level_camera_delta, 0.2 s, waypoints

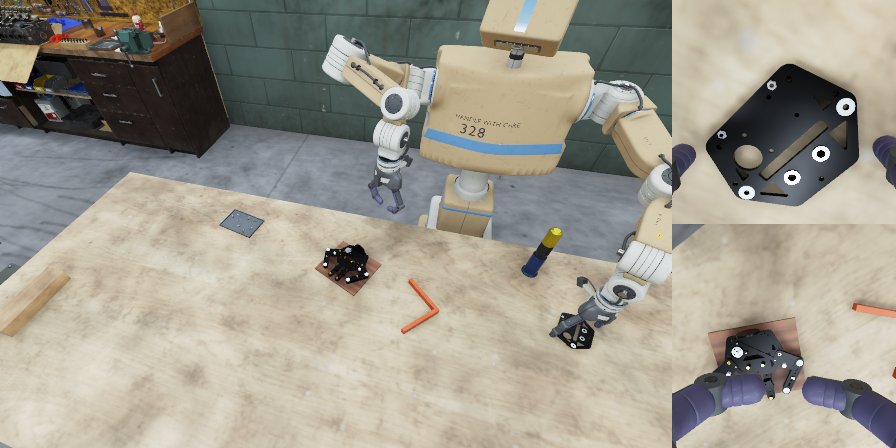R 110 663 672, 0 100 0, 60 0 -80, 21, tips 0 -19 130, 0 19 131. L 627 892 399, 0 100 0, 98 0 18, 119, tips 0 68 146, 0 -68 147. Base. Camera 916, -3 73 68, 100 5 0

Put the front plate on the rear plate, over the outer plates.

R500500500500500500501t500500500i500500500 L498507500499502499500t500500500i500500500
